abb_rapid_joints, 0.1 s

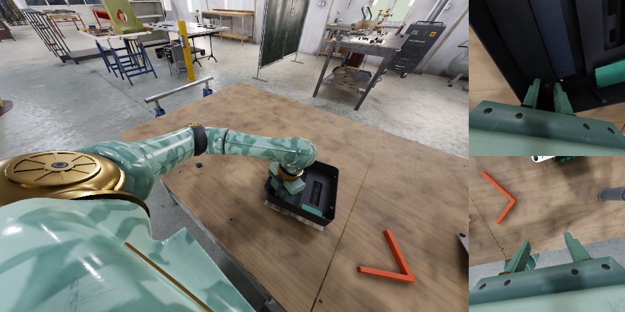R joints 82 73 -60 118 138 -130 -89, 421 -360 220, -1 1 -100, 0 -100 -1, 67. L joints 70 32 -74 100 105 -119 -94, 475 141 48, -3 4 -100, -32 -95 -3, 28. Torso joints 267. Base. Head 43 46. Camera 155 55 543, 51 48 -72, 68 -73 0
T_ROB_R: MoveAbsJ [81.8,73.4,-59.8,118.4,138.1,-129.7,-89.3], vmax, fine, tool0;
T_ROB_R: g_MoveTo 67.2;
T_ROB_L: MoveAbsJ [70.3,31.5,-74.0,100.3,105.3,-118.6,-94.1], vmax, fine, tool0;
T_ROB_L: g_MoveTo 27.6;
Set_torso [266.9];
Set_base [0.0,0.0,0.0];
Set_head [43.0,45.7];

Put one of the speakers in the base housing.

T_ROB_L: MoveAbsJ [70.1,31.6,-74.0,100.3,105.0,-118.4,-94.2], vmax, fine, tool0;
T_ROB_L: g_MoveTo 25.8;
Set_base [0.0,-0.2,0.0];
